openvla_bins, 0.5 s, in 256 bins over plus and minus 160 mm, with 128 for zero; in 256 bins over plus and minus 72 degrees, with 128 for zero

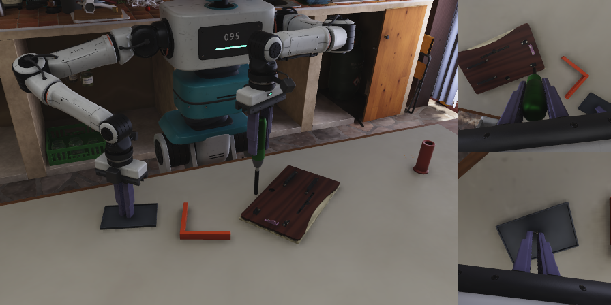R -282 162 1176, -3 85 52, 93 21 -30, 11. L 74 -15 1082, -2 86 52, -71 35 -61, 32. Base. Camera 774, 2 -85 -52

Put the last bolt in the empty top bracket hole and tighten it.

128 130 129 128 128 128 31 128 128 128 128 128 128 1 128 128 128
